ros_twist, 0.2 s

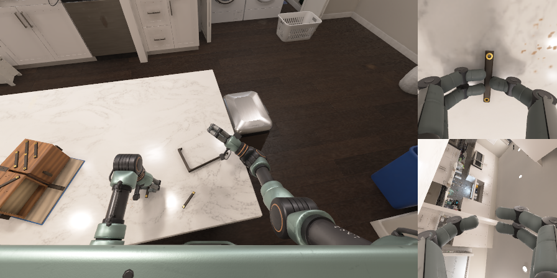R 587 0 187, 49 82 31, -57 3 82, 22, tips 0 -20 130, 12 19 131, -12 19 131. L 385 260 15, 0 -1 -100, 3 100 -1, 5, tips 0 12 129, 12 -10 130, -12 -10 130. Base. Head 0 56. Camera 124 1 785, 56 0 -83, 0 -100 0

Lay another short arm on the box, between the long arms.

right_twist: {linear: {x: 0.000, y: 0.000, z: 0.000}, angular: {x: 0.00, y: 0.00, z: 0.00}}
right_gripper: {position: 0.022}
right_thumb: {thumb_x: 0.000, thumb_y: 0.000, thumb_z: 0.000}
right_index: {index_x: 0.000, index_y: 0.000, index_z: 0.000}
right_middle: {middle_x: 0.000, middle_y: 0.000, middle_z: 0.000}
left_twist: {linear: {x: 0.001, y: -0.009, z: 0.118}, angular: {x: 0.00, y: 0.00, z: 0.00}}
left_gripper: {position: 0.001}
left_thumb: {thumb_x: 0.000, thumb_y: 0.000, thumb_z: 0.000}
left_index: {index_x: 0.000, index_y: 0.000, index_z: 0.000}
left_middle: {middle_x: 0.000, middle_y: 0.000, middle_z: 0.000}
cmd_vel: {linear: {x: 0.000, y: 0.000}, angular: {z: 0.00}}
head: {pan: 0.00, tilt: 0.00}
